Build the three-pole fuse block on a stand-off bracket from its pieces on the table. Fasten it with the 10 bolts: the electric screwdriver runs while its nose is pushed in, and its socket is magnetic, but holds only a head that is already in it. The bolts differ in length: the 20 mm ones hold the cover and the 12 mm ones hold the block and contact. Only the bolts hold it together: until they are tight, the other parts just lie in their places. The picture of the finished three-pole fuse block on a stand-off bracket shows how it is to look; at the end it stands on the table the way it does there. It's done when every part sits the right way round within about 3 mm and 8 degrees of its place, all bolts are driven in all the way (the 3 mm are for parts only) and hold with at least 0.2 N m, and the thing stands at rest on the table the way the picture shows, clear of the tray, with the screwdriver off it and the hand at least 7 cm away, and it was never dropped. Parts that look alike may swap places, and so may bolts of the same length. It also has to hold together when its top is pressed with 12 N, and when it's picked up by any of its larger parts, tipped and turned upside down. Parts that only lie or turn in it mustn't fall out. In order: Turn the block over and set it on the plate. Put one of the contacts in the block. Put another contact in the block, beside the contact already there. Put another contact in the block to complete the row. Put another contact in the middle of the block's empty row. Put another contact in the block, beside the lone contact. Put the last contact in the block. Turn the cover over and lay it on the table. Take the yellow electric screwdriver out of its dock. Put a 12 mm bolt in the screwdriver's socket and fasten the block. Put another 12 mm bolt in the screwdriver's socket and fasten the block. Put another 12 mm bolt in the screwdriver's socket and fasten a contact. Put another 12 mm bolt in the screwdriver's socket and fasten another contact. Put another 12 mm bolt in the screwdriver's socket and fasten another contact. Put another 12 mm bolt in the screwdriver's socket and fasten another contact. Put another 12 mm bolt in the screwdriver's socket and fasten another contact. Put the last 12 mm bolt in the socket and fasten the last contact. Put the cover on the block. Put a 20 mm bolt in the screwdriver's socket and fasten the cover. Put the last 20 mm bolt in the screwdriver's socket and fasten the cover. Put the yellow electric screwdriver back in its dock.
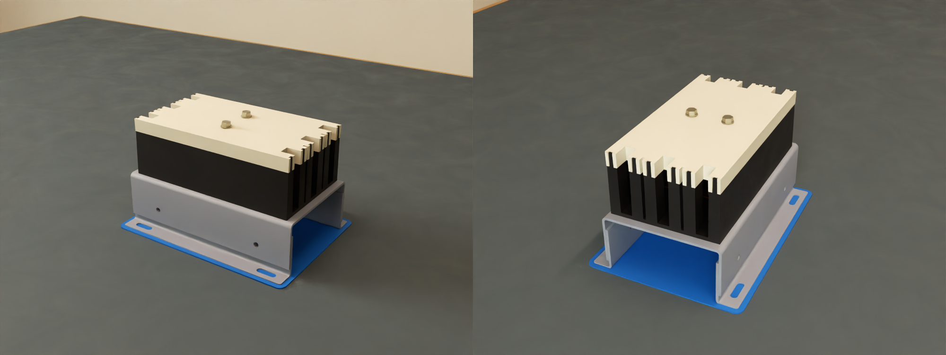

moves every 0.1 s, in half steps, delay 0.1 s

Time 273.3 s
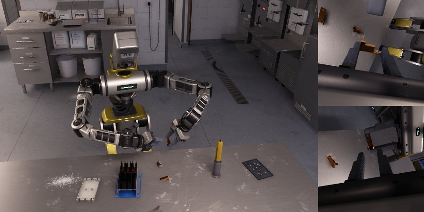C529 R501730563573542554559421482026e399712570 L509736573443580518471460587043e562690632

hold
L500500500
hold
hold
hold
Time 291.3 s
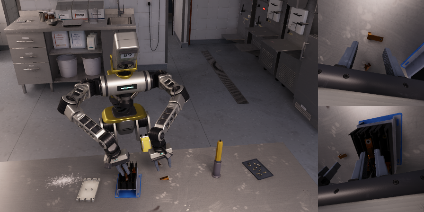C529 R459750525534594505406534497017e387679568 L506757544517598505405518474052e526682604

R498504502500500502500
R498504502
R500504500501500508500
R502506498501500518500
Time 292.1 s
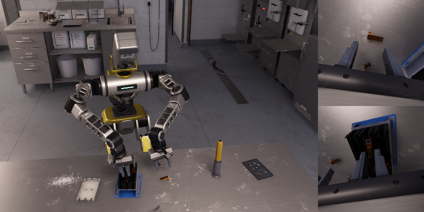C529 R460753525513599504401513498017e402678568 L506757544517598505405518474052e526682604

R504506501498500522500
R502506500496500511500
R500506502495500503500
R502506502494500499500
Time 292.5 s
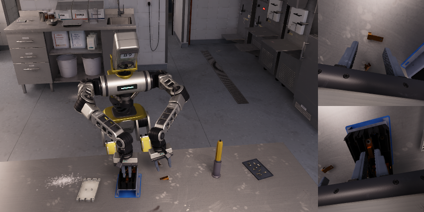C529 R460754525499600502400499498017e408678569 L506757544517598505405518474052e526682604

R500504500
R500502500498500500500
hold
hold
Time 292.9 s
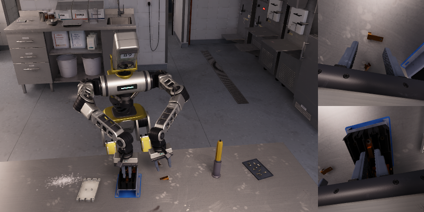C529 R460755526500600500400500498017e407677569 L505757544517598505405518474052e526682604

hold
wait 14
R500500500500500500515
R500500500500500500507
hold
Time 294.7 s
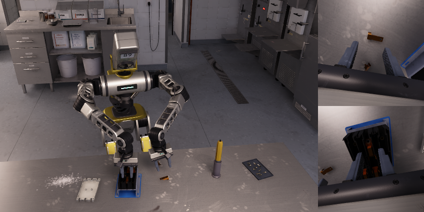C529 R460755526500600500400500498024e407677569 L506757544517598505405518474052e526682604

hold
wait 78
R500482500 L500514500
R500454500500498498500 L498534498498498502500
R499434514499494484500 L496550499
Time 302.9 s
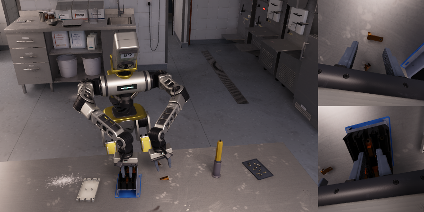C529 R460752526500600500400500498024e406675569 L505759544517598505405518474052e526684603

R501426537497486463500 L496554499
R502422553494480446505e367450514 L498548500500498500500
R505420564489476437500 L502538500
R505418570488476433500 L504530501
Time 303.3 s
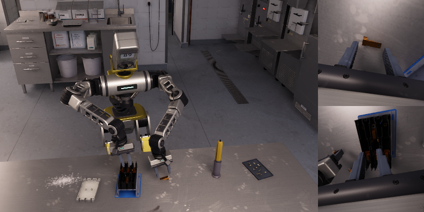C529 R461736534529596497405528486029e380665572 L505770544516599505406517472052e524690602

R505418574484476432500 L502522500
R503420572481478436500 L502514500
R504426566483482440500 L502508500
R502436555485484448500 L502506500
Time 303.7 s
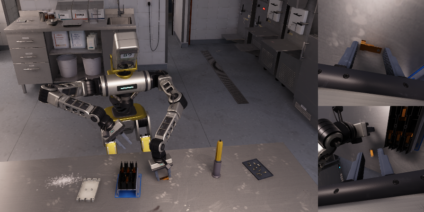C529 R461721547566575494428562468029e359669579 L505774544516599505406517472052e524692602

R500446545486488457503
R498458534490492468500
R498472522492496478494
R499484514494498487500
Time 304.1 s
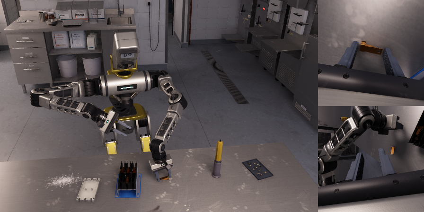C529 R461708558588547494455577455031e345679587 L506774544516599505406517472052e524692602

R501490508498498491500
R499494506499498494500
hold
hold
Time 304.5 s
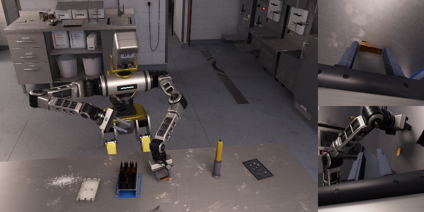C529 R461706560591542494461579452026e343680588 L506775544516599505406517472052e524692602

hold
hold
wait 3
L500500500500500500460
L500500500500500500460
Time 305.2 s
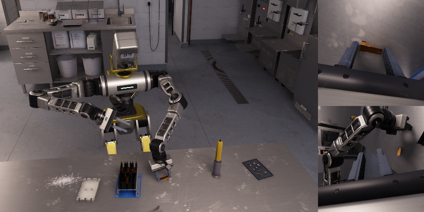C529 R461706560591542494461579452026e343680588 L506774544516599505406517472043e524692602

L500500500500500500460
L500500500500500500490
L500500500500500500490
L500500500500500500490
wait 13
R510504500 L500482500500500502500
R524512500 L498454500499500504500
R533516500 L487438504500492522500
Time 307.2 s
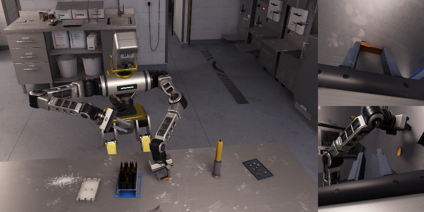C529 R462707560591542494461579452026e345680586 L506772544516599504405516472044e525690603

R531516500 L472436511499480549500
R520512500 L463440514502472567500
R508504499 L459444515505472574500
L459446515507472574500
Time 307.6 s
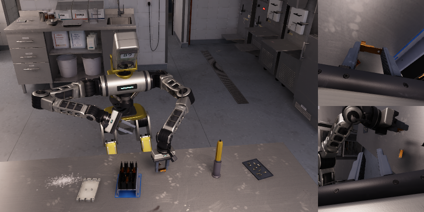C529 R468709560591542495461579452026e349679583 L500758546478598504411482458044e540689610

L461444513509472575500
L463442514513474576500
L463440514515478574500e535544533
L465436514519480575500
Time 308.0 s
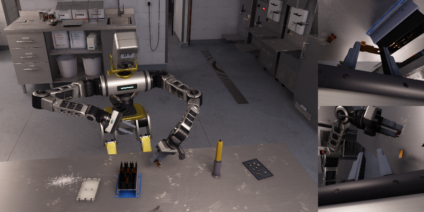C529 R468709560591542494461579452026e349679583 L491746549430571502442445440044e550697618

R500500500 L467434514521482575500
L471434515521486575500
L473434515523488575500
L475436514523492575500
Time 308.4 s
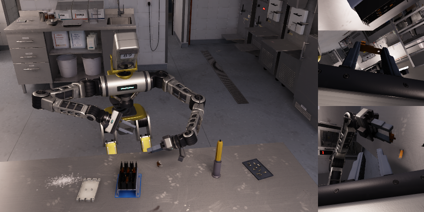C529 R468709560591542494461579452026e349679583 L485732552403524498485435426044e553709624

L477438514523496573500
L479444512520500567500
L486452510518502558500
L491460506514502547500
